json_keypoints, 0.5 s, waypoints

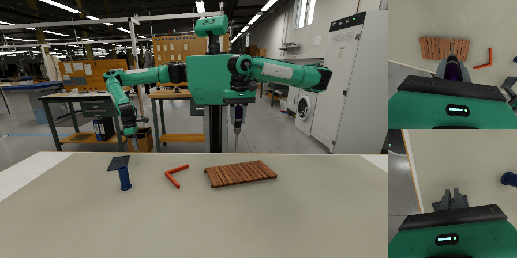R 483 -375 96, 1 13 -99, 96 29 5, 10. L 594 141 292, 0 0 -100, 28 -96 0, 29. Base. Camera 1316 118 515, -92 -20 -33, -19 98 -4
{"right": {"points": [481.2, -391.3, 215.4, 468.7, -379.7, 95.7, 497.3, -371.0, 97.3]}, "left": {"points": [594.3, 141.2, 412.2, 601.2, 117.7, 292.2, 587.4, 165.2, 292.3]}, "base": [0.0, 0.0, 0.000]}

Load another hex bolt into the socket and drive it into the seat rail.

{"right": {"points": [450.2, -485.6, 199.5, 435.6, -489.0, 79.5, 464.1, -479.4, 79.5]}, "left": {"points": [594.2, 141.2, 412.9, 597.0, 131.7, 292.9, 591.4, 151.2, 292.9]}, "base": [0.0, 0.1, 0.000]}
